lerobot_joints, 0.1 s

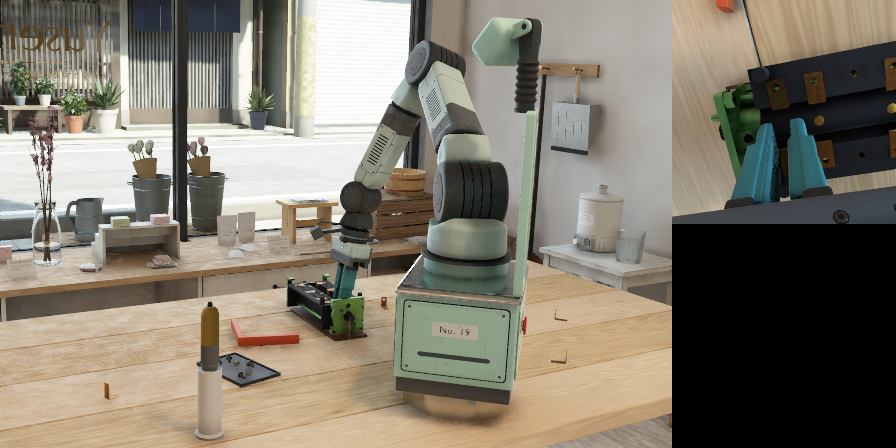R joints 71 50 27 119 -35 18 120, 299 -312 86, 13 11 -99, 66 -75 0, 13. Camera -153 1513 623, 25 -95 -20, -97 -26 3
{"j1.pos": 70.6, "j2.pos": 49.7, "j3.pos": 26.8, "j4.pos": 118.9, "j5.pos": -34.6, "j6.pos": 18.4, "j7.pos": 119.6, "grip.pos": 14}

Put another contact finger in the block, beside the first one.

{"j1.pos": 70.2, "j2.pos": 50.1, "j3.pos": 26.3, "j4.pos": 118.8, "j5.pos": -34.7, "j6.pos": 17.9, "j7.pos": 119.7, "grip.pos": 12}
